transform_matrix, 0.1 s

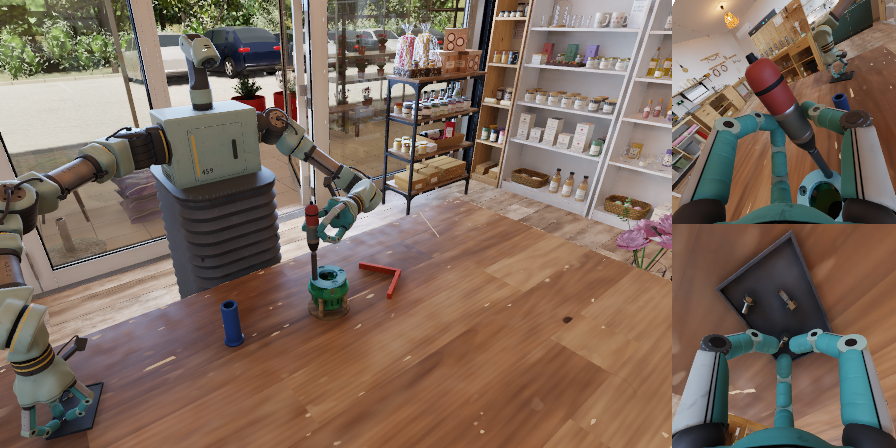R 524 -531 771, 0 -1 -100, 98 19 0, 14, tips 0 -15 133, 13 8 133, -13 8 133. L 540 59 1007, 35 -94 -2, -94 -35 -1, 21, tips 0 29 146, 6 -12 140, -5 -12 140. Base. Camera 1256 -400 1460, -72 52 -46, 59 81 -1
right matrix: -0.194 0.981 -0.003 0.524 0.981 0.194 -0.005 -0.531 -0.005 -0.004 -1.000 0.771; gripper: 0.014; thumb: 0.000 -0.015 0.133; index: 0.013 0.008 0.133; middle: -0.013 0.008 0.133
left matrix: -0.004 -0.938 0.347 0.540 -0.020 -0.347 -0.938 0.059 1.000 -0.011 -0.018 1.007; gripper: 0.021; thumb: 0.000 0.029 0.146; index: 0.006 -0.012 0.140; middle: -0.005 -0.012 0.140
base: 0.000 0.000 0.000

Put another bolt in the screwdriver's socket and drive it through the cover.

right matrix: -0.194 0.981 -0.002 0.524 0.981 0.194 -0.006 -0.531 -0.006 -0.004 -1.000 0.765; index: 0.013 0.007 0.133; middle: -0.013 0.007 0.133
left matrix: -0.003 -0.938 0.346 0.539 -0.025 -0.345 -0.938 0.059 1.000 -0.012 -0.022 1.003; gripper: 0.006; thumb: 0.000 0.000 0.132; index: -0.004 0.005 0.130; middle: 0.000 0.008 0.132
